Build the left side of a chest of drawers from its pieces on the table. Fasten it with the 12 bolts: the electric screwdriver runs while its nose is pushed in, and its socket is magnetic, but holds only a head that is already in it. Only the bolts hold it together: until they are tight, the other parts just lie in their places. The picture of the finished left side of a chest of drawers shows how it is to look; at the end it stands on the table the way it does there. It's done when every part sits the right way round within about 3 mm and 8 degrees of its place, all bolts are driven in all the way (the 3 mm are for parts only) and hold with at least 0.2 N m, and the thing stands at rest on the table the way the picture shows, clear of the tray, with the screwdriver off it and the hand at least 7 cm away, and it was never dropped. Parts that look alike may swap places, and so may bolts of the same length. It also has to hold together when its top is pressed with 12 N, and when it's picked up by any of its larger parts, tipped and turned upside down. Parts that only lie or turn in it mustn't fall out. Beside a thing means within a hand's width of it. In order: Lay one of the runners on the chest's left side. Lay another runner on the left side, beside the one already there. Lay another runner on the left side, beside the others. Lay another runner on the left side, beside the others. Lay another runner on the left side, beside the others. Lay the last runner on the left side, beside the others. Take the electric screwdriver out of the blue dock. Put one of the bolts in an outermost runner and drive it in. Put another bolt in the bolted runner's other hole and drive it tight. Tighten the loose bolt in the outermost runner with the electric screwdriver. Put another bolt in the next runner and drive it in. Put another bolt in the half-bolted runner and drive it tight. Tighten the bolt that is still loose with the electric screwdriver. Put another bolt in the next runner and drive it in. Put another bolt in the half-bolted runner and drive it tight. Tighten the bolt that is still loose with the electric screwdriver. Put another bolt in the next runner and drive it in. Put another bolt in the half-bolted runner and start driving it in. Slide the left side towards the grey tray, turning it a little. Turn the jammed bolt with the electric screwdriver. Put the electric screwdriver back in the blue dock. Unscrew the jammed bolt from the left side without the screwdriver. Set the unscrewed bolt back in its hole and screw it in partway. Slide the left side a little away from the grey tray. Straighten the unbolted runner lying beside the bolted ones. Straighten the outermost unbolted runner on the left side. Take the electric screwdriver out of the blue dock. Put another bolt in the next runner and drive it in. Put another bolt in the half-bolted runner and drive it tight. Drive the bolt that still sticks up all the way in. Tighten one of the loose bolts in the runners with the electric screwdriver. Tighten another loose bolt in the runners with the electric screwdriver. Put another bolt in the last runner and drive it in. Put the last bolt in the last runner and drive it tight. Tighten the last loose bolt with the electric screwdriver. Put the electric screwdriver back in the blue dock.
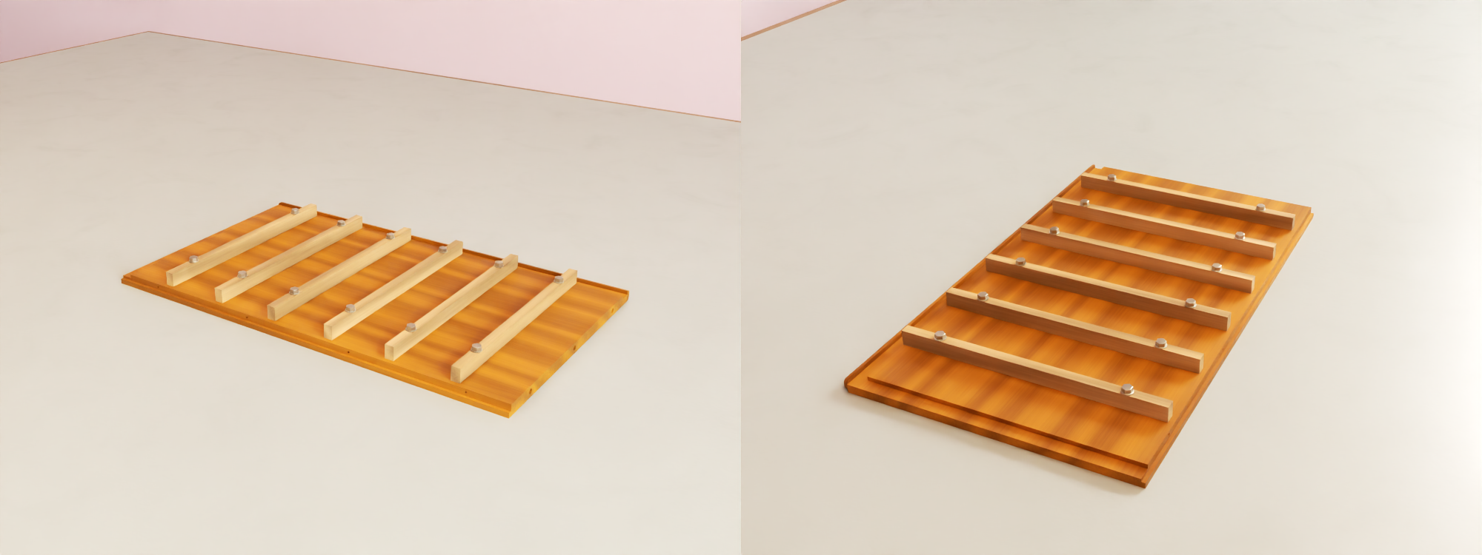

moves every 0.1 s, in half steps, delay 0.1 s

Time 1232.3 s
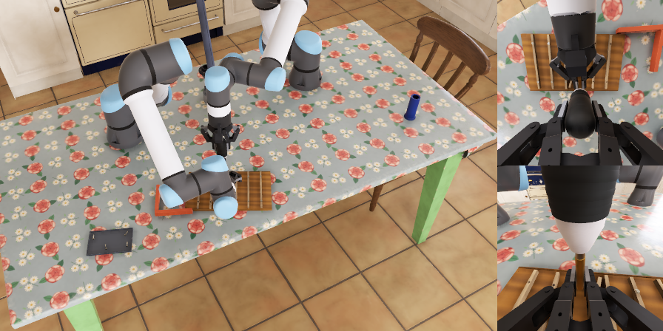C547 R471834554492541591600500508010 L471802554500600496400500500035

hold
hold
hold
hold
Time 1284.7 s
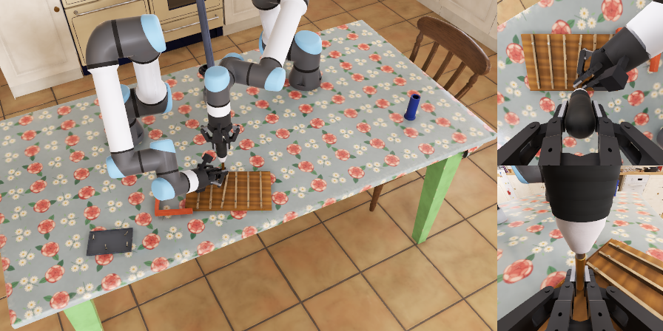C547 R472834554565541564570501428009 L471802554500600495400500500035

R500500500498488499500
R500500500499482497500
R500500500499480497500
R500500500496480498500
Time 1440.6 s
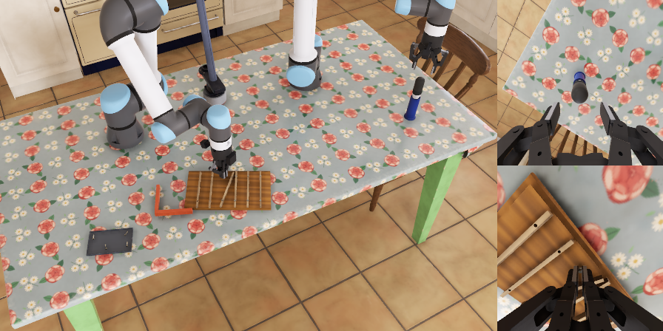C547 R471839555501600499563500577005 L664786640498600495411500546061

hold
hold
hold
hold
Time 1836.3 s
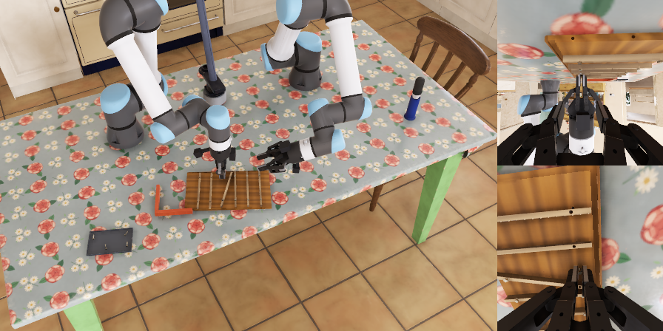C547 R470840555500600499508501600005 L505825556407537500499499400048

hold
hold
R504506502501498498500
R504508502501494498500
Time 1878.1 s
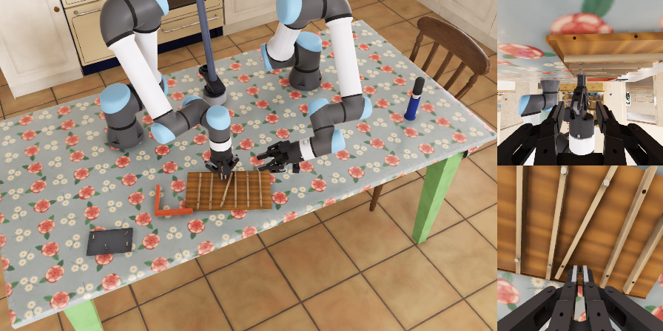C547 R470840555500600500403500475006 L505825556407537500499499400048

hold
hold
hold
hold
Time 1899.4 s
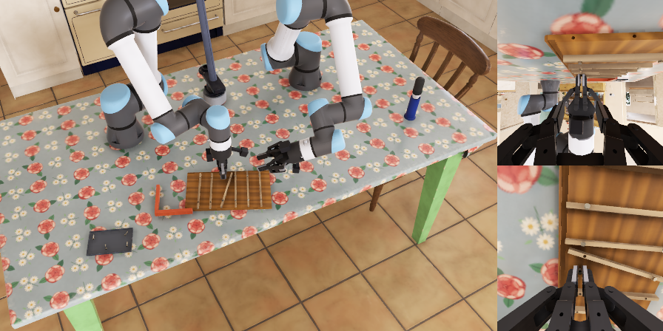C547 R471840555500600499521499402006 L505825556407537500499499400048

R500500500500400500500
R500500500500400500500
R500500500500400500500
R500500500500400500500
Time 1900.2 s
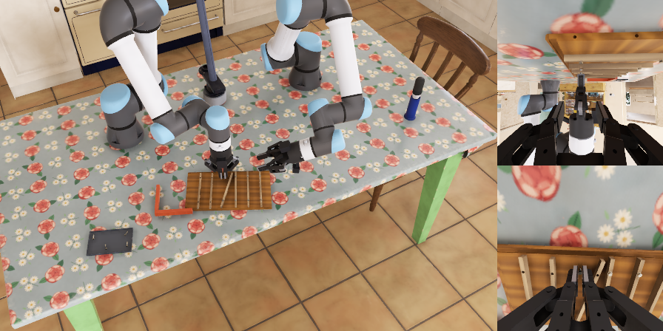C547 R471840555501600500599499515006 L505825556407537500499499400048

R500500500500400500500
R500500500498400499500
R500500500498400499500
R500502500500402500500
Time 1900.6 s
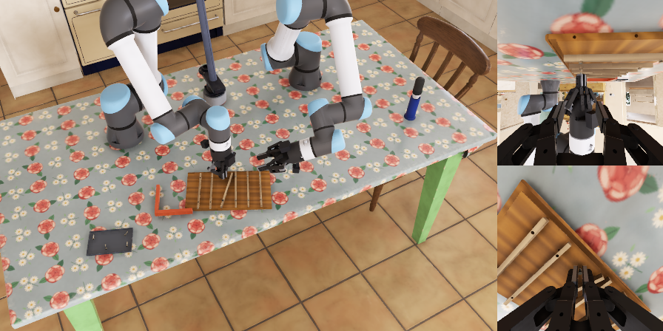C547 R471840555501600500561500579006 L505825556407537500499499400048

R500502500500400500500
R500502500500402500500
R500502500500402500500
R500502500500400500500
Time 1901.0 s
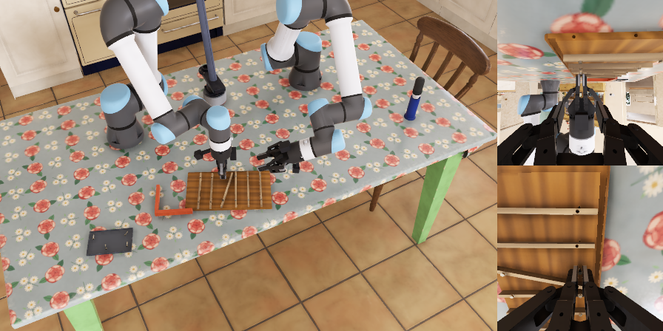C547 R471840555500600500490500600006 L505825556407537500499499400048

R498502499498400499500
R498502499498400499500
R499502497500400500500
R501502498500402500500
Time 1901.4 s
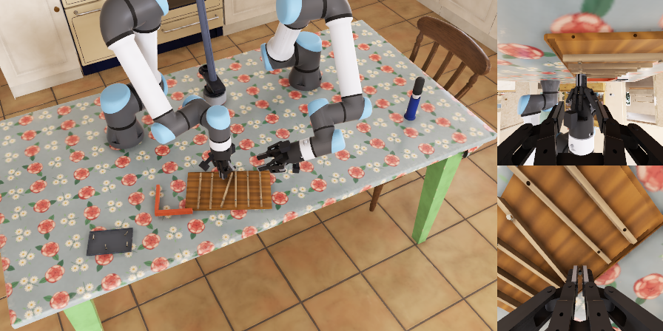C547 R471840555501600500424501565006 L505825556407537500499499400048

R501502498500400500500
R501502498500400500500
R501502498498416499500
R500502500498454499500
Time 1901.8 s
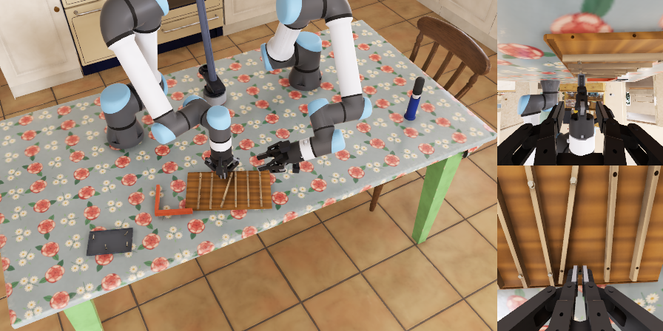C547 R471840555500600500400500495006 L505825556407537500499499400048

hold
hold
hold
hold
R501502498500502500514
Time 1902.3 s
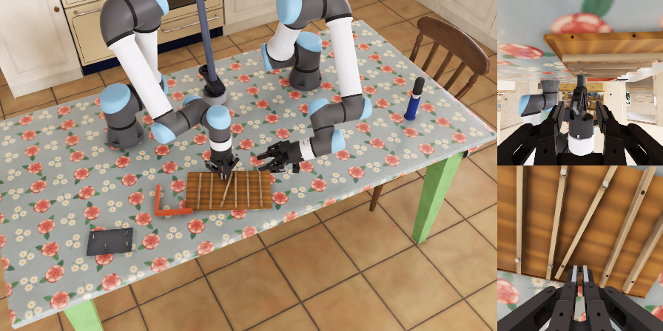C547 R471840555500600500403500474006 L505825556407537500499499400048

R500502500500502500506
R500500500
hold
R498500499
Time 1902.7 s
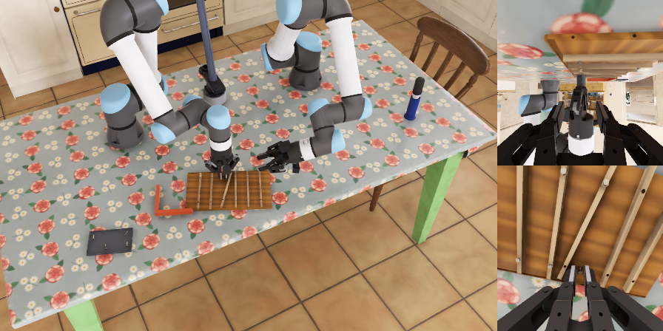C547 R471840555500600500403500475012 L505825556407537500499499400048

R498500499500532500500
R500500500500576500500
R500500500500602500500
R500500500500606500500
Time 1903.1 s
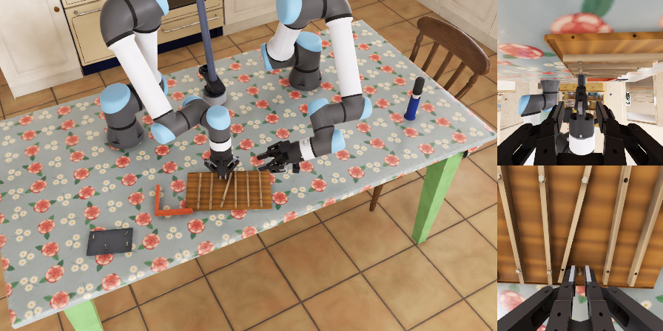C547 R470840555500600500400500503012 L505825556407537500499499400048

R500500500500606500500
R500500500500608500500
R500500500500608500500
R500498500500608500500
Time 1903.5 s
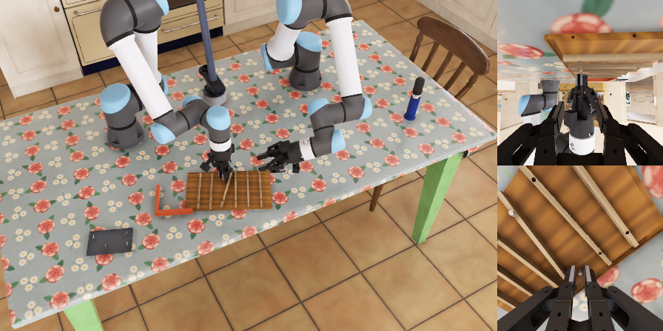C547 R470840555500600500433500574012 L505825556407537500499499400048

R500498500500608500500
R500500500500608500500
R500500500500606500500
R500500500500606500500
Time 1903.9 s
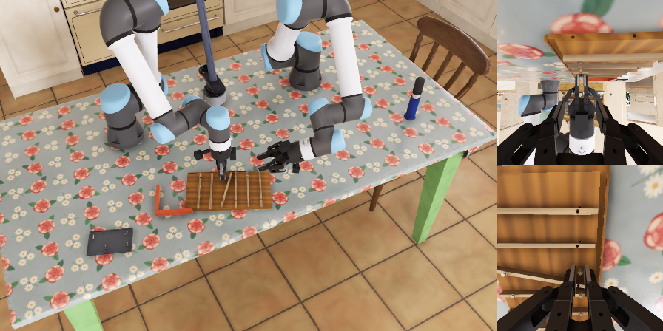C547 R470840555501600500509500600012 L505825556407537500499499400048

R500500500500606500500
R500500500500606500500
R500500500500608500500
R500500500500606500500
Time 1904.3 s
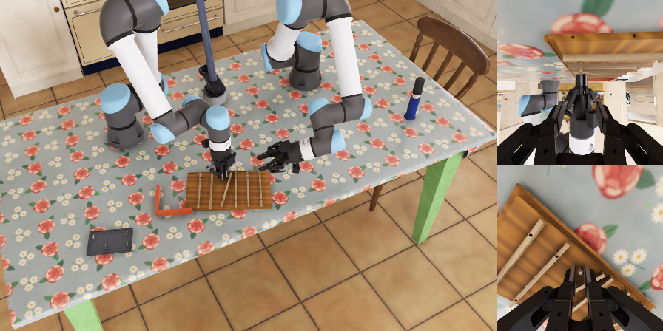C547 R471840555501600499579500561012 L505825556407537500499499400048

R500500500500606500500
R500500500500608500500
R500500500500608500500
R500500500500606500500
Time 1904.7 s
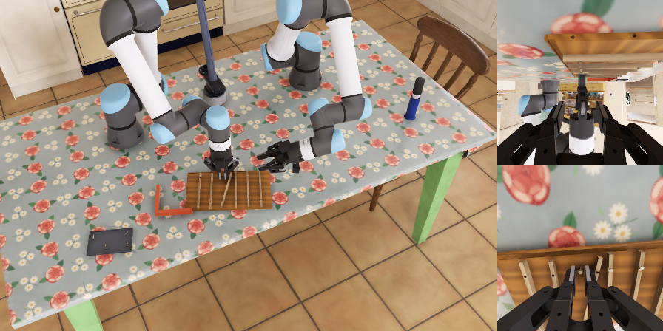C547 R471840555500600499599499484012 L505825556407537500499499400048

R500500500500608500500
R500500500500606500500
R500500500500606500500
R500500500500608500500
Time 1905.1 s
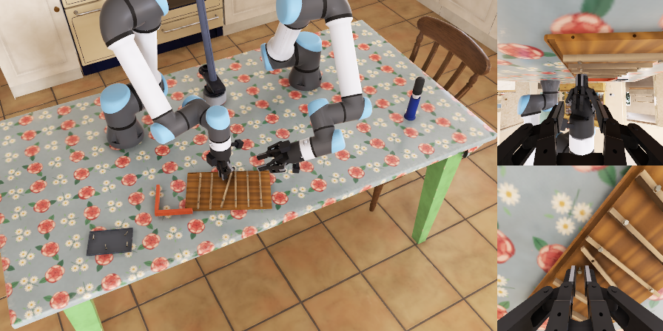C547 R470840554500600499556499417012 L505825556407537500499499400048

R500500500500608500500
R500500500500606500500
R500500500500576500500
hold
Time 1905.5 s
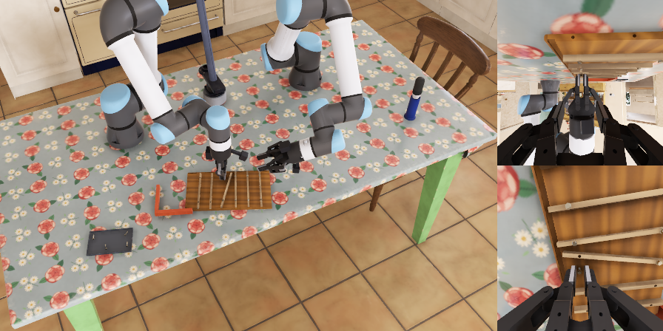C547 R470840554500600500478500402012 L505825556407537500499499400048

R500500500500506500500
hold
hold
hold
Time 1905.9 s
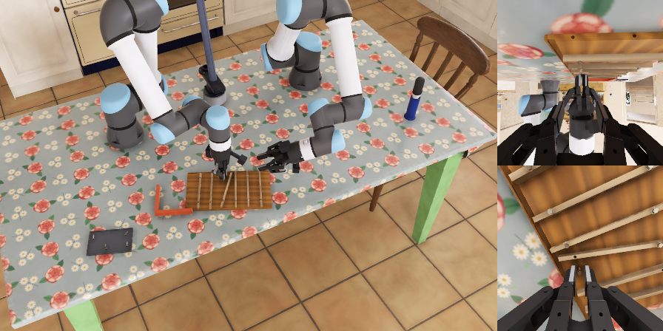C547 R470840555500600500465500406012 L505825556407537500499499400048

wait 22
R500500500500500500488
hold
hold
hold
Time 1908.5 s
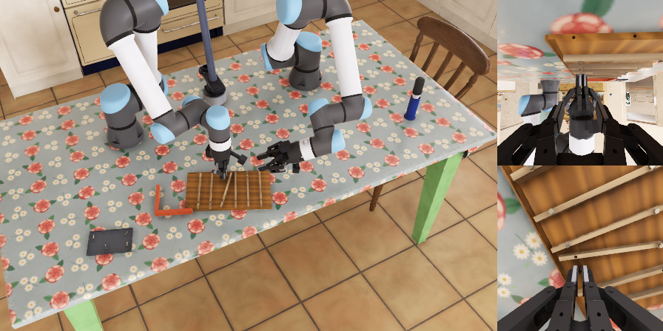C547 R470840555500600500465500406006 L505825556407537500499499400048

hold
hold
hold
hold
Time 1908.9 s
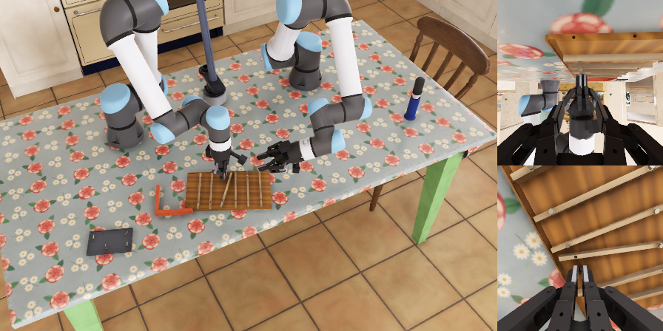C547 R470840555500600500465500406006 L505825556407537500499499400048

hold
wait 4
R500500500498486499500
R500500500498450499500
R500500500500416500500
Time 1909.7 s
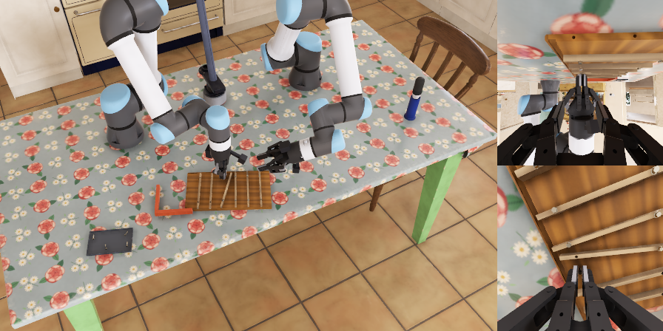C547 R470840555501600499474500404006 L505825556407537500499499400048

R500500500500402500500
R500500500500400500500
R500500500500400500500
R500500500500402500500
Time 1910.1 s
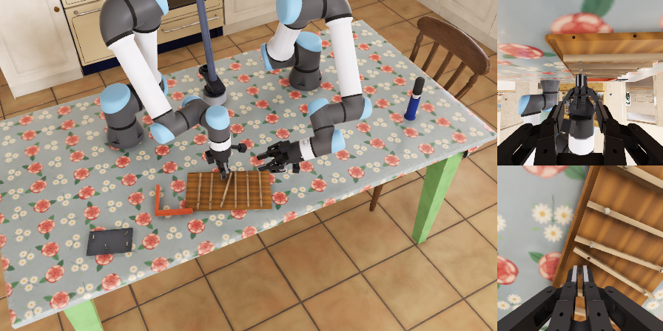C547 R470840555500600499545499411006 L505825556407537500499499400048

R500500500500400500500
R500502500500400500500
R500502500500400500500
R500502500500402500500
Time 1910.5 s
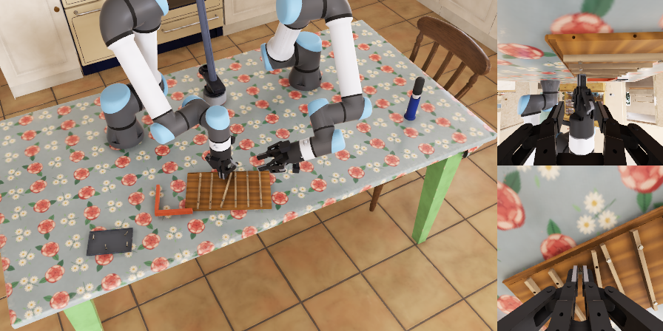C547 R471840555501600500594499467006 L505825556407537500499499400048

R500502500500402500500
R500502500500400500500
R500502500500400500500
R500502500500402500500
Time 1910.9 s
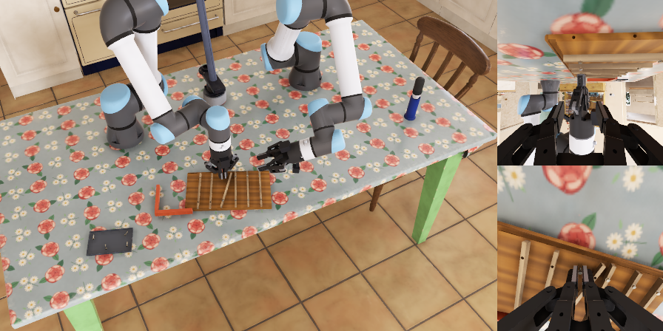C547 R471840555501600500591500541006 L505825556407537500499499400048

R500502500500400500500
R500502500500400500500
R500502500500400500500
R500502500500400500500
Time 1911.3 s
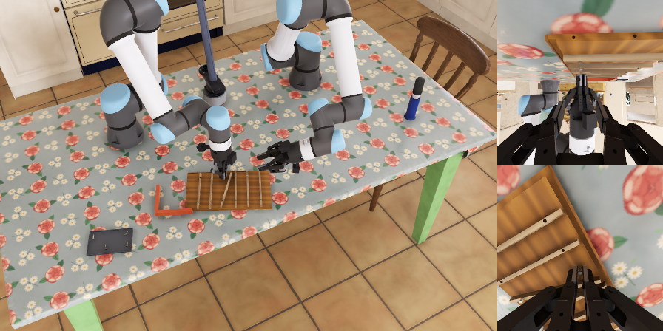C547 R471840555500600500538500593006 L505825556407537500499499400048

R500502500500402500500
R500502500500400500500
R500502500500400500500
R500502500500400500500
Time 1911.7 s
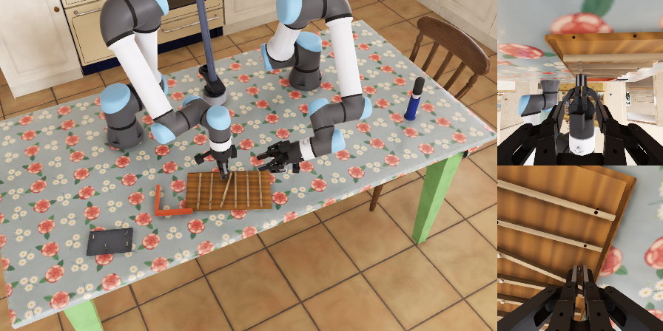C547 R471840555500600500464500593006 L505825556407537500499499400048

R500502500500400500500
R500502500500400500500
R500502500501400498500
R500502500501402498500
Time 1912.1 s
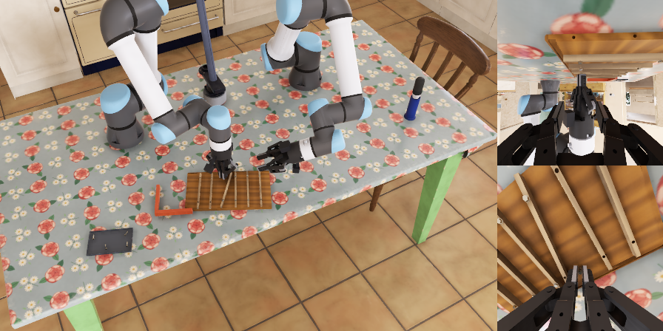C547 R470840555500600500409500542006 L505825556407537500499499400048

R500504500500402500500
R500504500500414500500
R500504500500450500500
hold
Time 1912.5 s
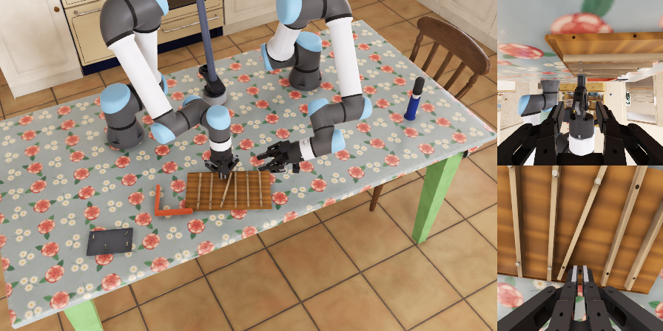C547 R470840555500600500403500477006 L505825556407537500499499400048

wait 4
R500502500
hold
R500500500
R500500500500500500514
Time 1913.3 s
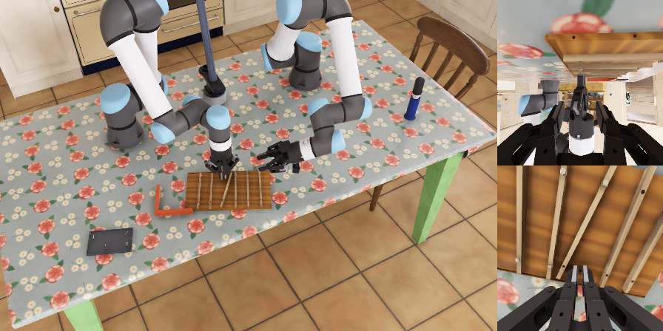C547 R470840555500600500403500475006 L505825556407537500499499400048

R500500500500500500506
hold
hold
hold
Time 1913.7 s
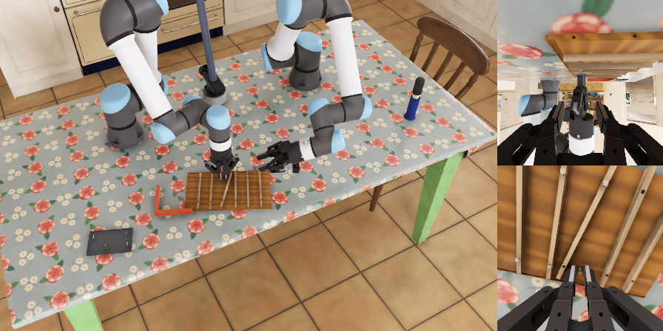C547 R470840555500600500403500475012 L505825556407537500499499400048

hold
R500500500500502500500
R500500500500532500500
R500500500500576500500
R500500500500602500500
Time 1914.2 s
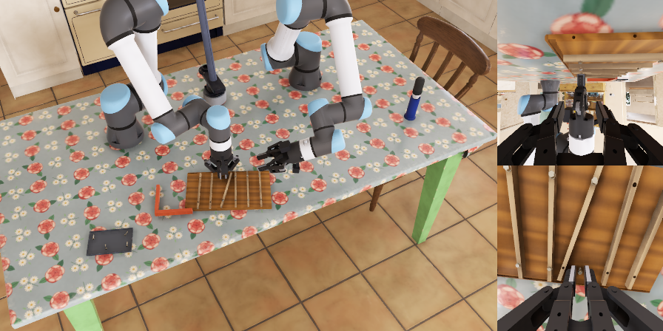C547 R470840555500600500400500492012 L505825556407537500499499400048

R500500500500608500500
R500500500500608500500
R499500502500606500500
R501500503500608500500
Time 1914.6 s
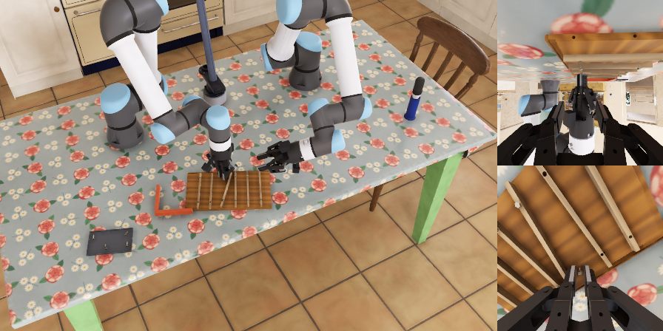C547 R470840555501600500426500568012 L505825556407537500499499400048

R502500501500606500500
R500500500500608500500
R500500500500606500500
R500500500500606500500
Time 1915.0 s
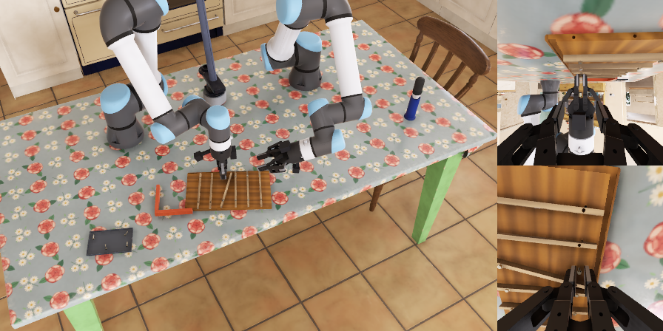C547 R471840555501600500499500600012 L505825556407537500499499400048

R500500500500608500500
R500500500500608500500
R500500500500608500500
R500500500500606500500
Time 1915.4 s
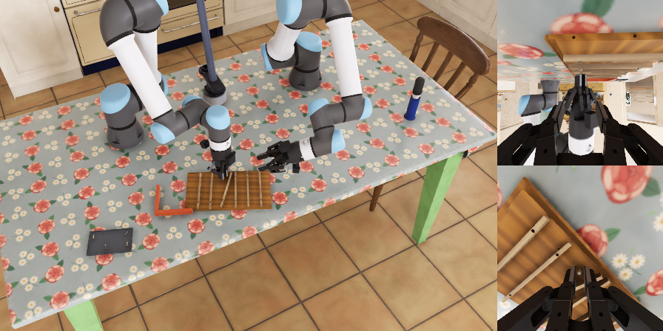C547 R471840555501600499572500569012 L505825556407537500499499400048

R500500500500608500500
R500500500500606500500
R500500500500608500500
R500500500500606500500
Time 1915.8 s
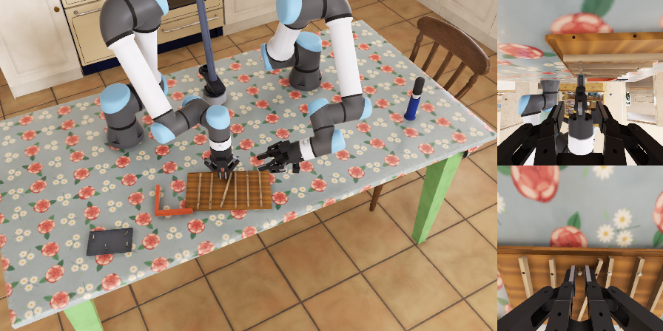C547 R471840555500600499600500494012 L505825556407537500499499400048

R498500499501606498500
R498500499501608498500
R500500500500608500500
R502500501500608500500
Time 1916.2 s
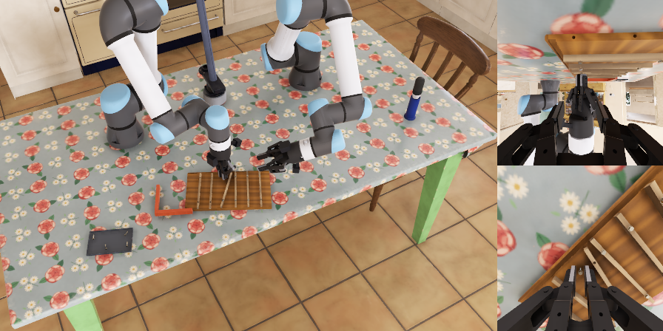C547 R470840555501600499564499423012 L505825556407537500499499400048

R500500500500608500500
R500500500500606500500
R500500500500604500500
R500500500500576500500
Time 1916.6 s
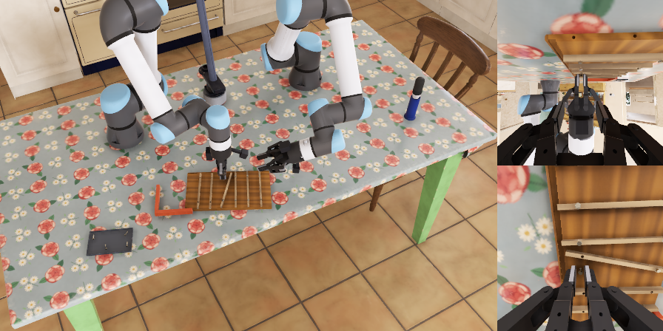C547 R471840555500600499488499401012 L505825556407537500499499400048

R500500500500530500500
R500500500500506500500
hold
hold
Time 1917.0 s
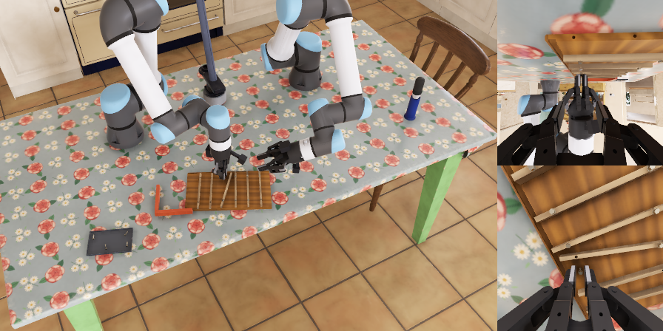C547 R470840555500600499465500406012 L505825556407537500499499400048

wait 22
R500500500500500500488
hold
hold
hold
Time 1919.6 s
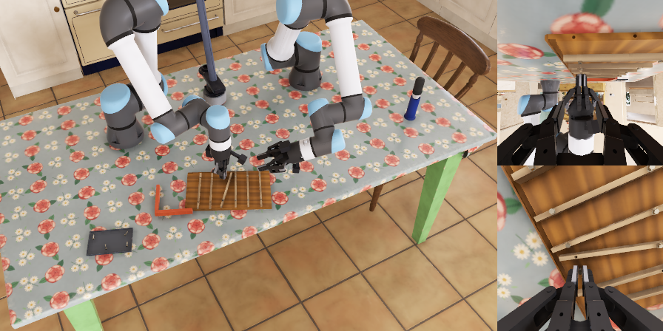C547 R470840555500600499465500406006 L505825556407537500499499400048

hold
hold
hold
hold
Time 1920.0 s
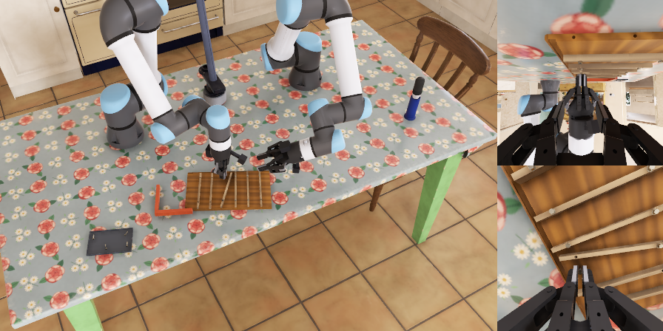C547 R470840555500600499465499406006 L505825556407537500499499400048

hold
hold
hold
hold
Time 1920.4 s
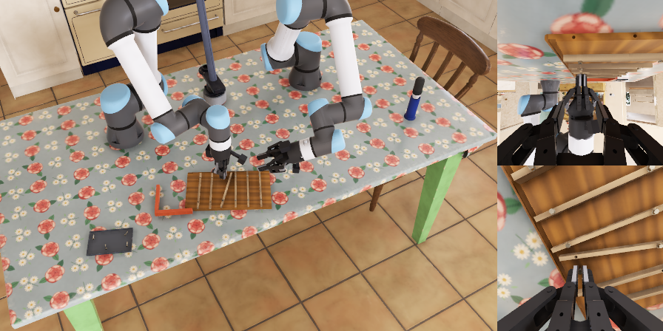C547 R470840555500600499465499406006 L505825556407537500499499400048

R500500500500496500500
R500500500500462500500
R500500500500422500500
R500500500500404500500
R500500500500402500500
